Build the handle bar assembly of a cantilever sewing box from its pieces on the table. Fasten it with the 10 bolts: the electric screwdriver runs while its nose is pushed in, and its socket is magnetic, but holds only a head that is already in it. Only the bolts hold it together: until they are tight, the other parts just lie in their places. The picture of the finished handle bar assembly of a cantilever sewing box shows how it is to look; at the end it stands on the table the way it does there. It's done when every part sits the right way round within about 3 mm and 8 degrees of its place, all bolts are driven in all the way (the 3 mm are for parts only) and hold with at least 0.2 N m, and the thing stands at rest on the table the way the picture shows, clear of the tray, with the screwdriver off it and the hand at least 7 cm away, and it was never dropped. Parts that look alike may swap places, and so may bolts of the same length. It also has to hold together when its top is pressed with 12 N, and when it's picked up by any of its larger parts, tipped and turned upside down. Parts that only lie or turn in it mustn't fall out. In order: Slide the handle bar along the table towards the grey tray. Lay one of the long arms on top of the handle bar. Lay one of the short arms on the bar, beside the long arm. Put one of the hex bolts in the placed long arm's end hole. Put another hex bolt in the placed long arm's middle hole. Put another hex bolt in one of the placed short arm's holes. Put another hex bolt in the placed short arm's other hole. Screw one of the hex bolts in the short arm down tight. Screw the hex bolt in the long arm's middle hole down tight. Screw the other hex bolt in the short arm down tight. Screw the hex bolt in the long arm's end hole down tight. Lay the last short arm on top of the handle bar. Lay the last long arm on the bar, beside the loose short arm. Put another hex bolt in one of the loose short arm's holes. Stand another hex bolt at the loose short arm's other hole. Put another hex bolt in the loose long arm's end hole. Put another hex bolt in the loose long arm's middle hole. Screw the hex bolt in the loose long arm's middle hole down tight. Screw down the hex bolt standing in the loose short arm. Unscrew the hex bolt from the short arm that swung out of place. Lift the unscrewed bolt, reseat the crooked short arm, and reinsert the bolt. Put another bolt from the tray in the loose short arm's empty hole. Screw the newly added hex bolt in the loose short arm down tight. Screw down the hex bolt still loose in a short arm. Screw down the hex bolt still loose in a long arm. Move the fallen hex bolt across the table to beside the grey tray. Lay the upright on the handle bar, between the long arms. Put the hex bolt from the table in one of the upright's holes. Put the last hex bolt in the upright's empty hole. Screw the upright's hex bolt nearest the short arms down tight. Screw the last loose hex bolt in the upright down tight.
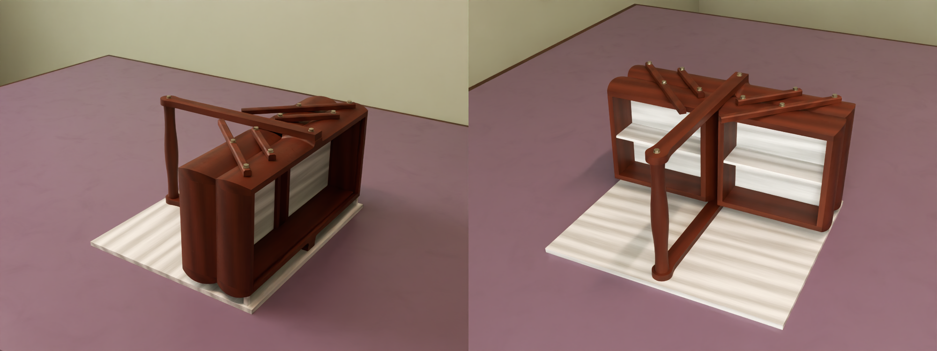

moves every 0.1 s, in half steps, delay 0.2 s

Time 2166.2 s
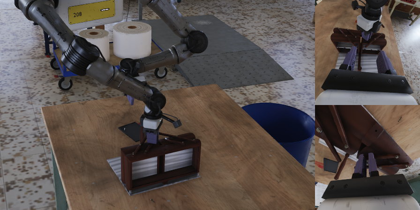C527 R503748654499600496498496400010e443651634 L490723692534538414407500463054e548686766

hold
hold
hold
hold
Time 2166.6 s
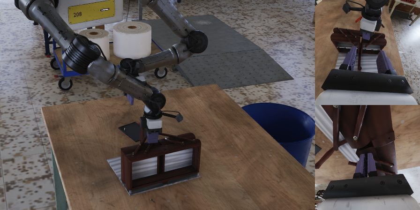C527 R504748654500600496522496403006e443650634 L490723692534538414407500463054e548686766

hold
hold
hold
hold
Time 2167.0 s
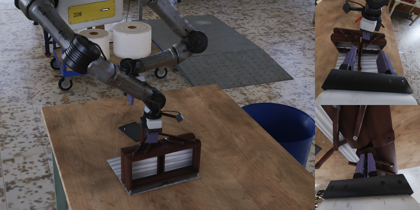C527 R504748654500600496522496403006e443650634 L490723692534538414407500463054e548686766

hold
R500500500500502500500
R500500500500536500500
R500502500500584500500e497504500
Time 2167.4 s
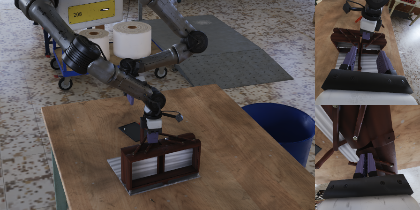C527 R504748654500600496521496402006e443650634 L490723692534538414407500463054e548686766

R500502500500610500500
R500502500500618500500
R500502500500620500500e493510499
R502502501500620500500
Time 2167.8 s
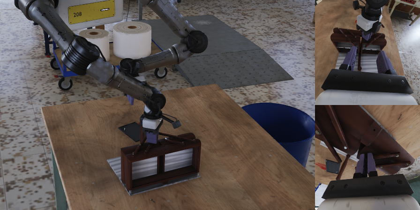C527 R502748654497600497441496420006e442652634 L490723692534538414407499463054e548686766

R502502501500620500500
R500502503501618498500e491512498
R500502503501618498500
R503502503500620500500
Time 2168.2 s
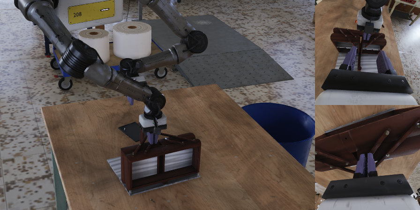C527 R502748656496600500401496485006e440654633 L490723692534538414407499463054e548686766

R503502503500620500500e493514502
R503502503501618498500
R504502501500618497500
R506502502500620497500e489518504
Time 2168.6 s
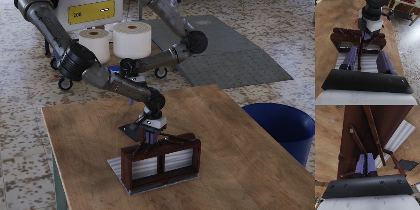C527 R503748657497600504434495575006e438657633 L490723692534538414407499463054e548686766

R506502502501620498500
R506502500501620498500
R506502500500620497500e489518504
R506502500500620497500
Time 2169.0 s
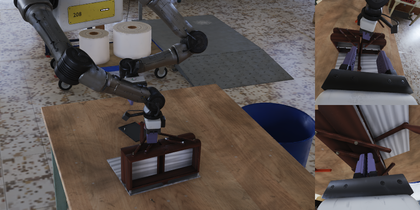C527 R505748657500600504507496600006e435662634 L490723692534538414407499463054e548686766

R507502498498618499500
R507502498498620499500e489522506
R505502497498620499500
R505502497500618497500
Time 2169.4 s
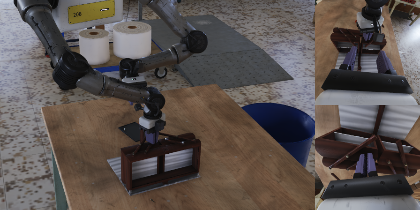C527 R506748656503600502583496556006e433666635 L490723693534538414407499463054e548686766

R505502497497618497500e486522509
R504502495497620497500
R503500497498620499500
R501500496498616499514e487524512
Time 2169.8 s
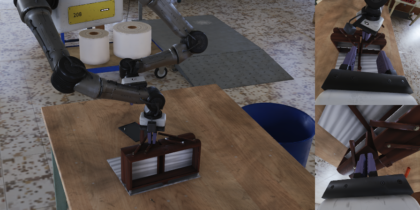C527 R505748654503600498596496471006e430671637 L490723692534538414407499463054e548686766

R501500496500548500504
R500500497500454500500
R500500497498396499500e512476486
R501500498498380499500
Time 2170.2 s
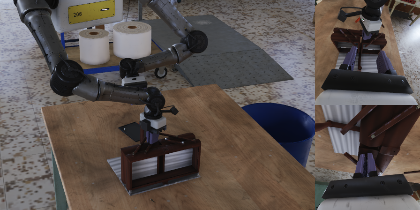C527 R505748654503600498582496443007e429673638 L490723693534538414407500463054e548686766

R502498501500378500500
R502500501502380501500e515474489
R500500500500382500500
R500498497500380500500
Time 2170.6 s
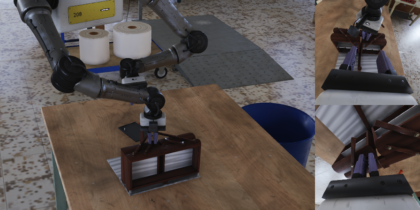C527 R506748655504600500596496529010e432667636 L490723692534538414407499463054e548686766

R500500500500380500500e514474493
R500500500500380500500
R500500500500382500500
R499500502500382500500e514480499
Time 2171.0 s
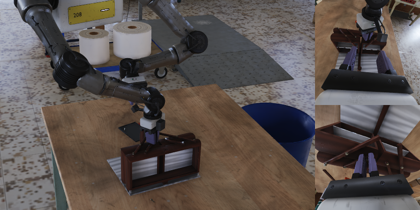C527 R506748656503600503537496593010e435662634 L490723692534538414407500463054e548686766

R500500500500380500500
R501500498500380500500
R500500500499382502500e513484498
R499498502499382502500
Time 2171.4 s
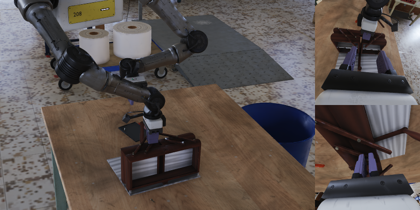C527 R504748657499600504441496581010e437659634 L490723692534538414407500463054e548685766

R500498500500380500500e511482499
R500500500500380500500
R502502501500380500500
R502502501500382500500e513486501
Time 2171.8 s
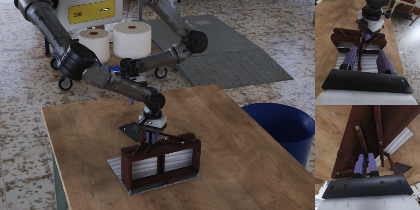C527 R502748656496600501400496504010e440655633 L490723692534538414407500463054e548685766

R501498498500380500500
R501498498500380500500
R500500500500380500500e509488502
R500502500500382500490
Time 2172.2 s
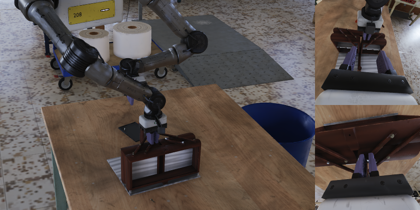C527 R502748655497600498427496432010e442653633 L490723692534538414407499463054e548686766

R500500500500382500500
R497500500500382500500e507490501
R500498500500416500500
R501498498500464500500
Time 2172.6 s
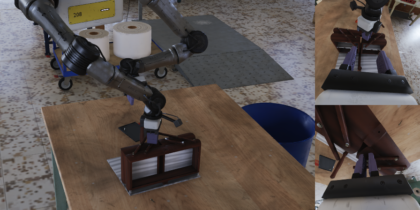C527 R503748654500600496515496401010e443650634 L490723692534538414407499463054e548686766

R500500500
hold
hold
hold
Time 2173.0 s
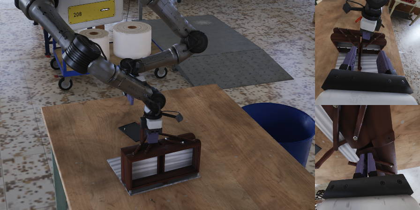C527 R504748653500600496522496403006e444650634 L490723692534538414407500463054e548686766

hold
hold
hold
hold
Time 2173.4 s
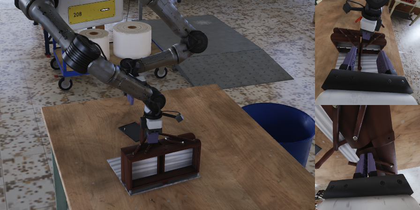C527 R504748653500600496522496403006e444650634 L490723692534538414407499463054e548686766

hold
R500500500500512500500
R500502500500554500500
R500502500500596500500e497508500
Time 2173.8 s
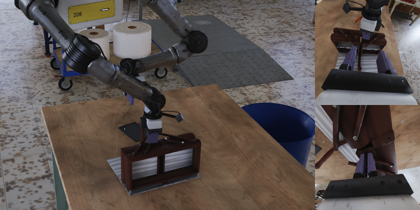C527 R503748654500600496513496401006e443650634 L490723692534538414407500463054e548686766

R500502500500616500500
R500504500500620500500
R499504502500620500500e494512500
R500504503500620500500
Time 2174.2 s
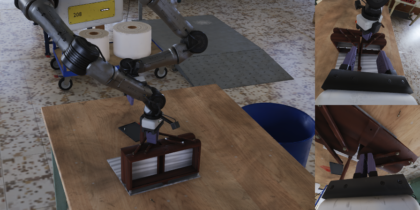C527 R502748654497600497434496425006e442652634 L490723692534538414407499463054e548686766

R500504503500620500500
R500502503501620498500e492512501
R502502504501620498500
R503504503500618500500
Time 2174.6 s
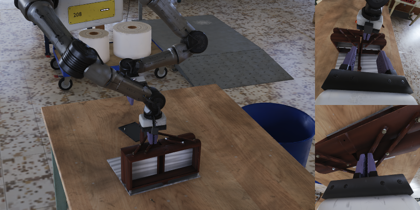C527 R502748656496600501400496505006e440654633 L490723692534538414407499463054e548685766

R503504503500618500500e492516501
R503502503501620498500
R503502503500620497500
R504502501500620497500e490518502
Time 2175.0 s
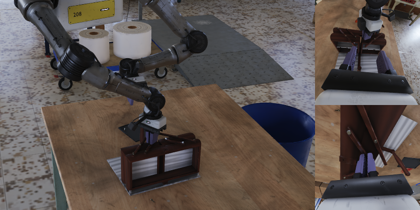C527 R503748657498600504442496581006e438657633 L490723692534538414407499463054e548686766

R504502501501620498500
R506502500501620498500
R506502500500618497500e490520505
R506502500500618497500
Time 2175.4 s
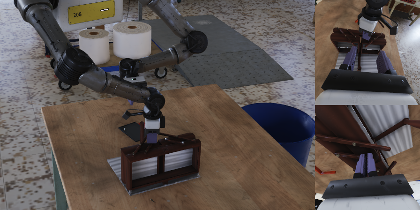C527 R505748657501600504516496599006e435662634 L490723692534538414407499463054e548686766

R506502500498618499500
R506502500498620499500e491522508
R506502500500620497500
R504502498500620497500e488524508
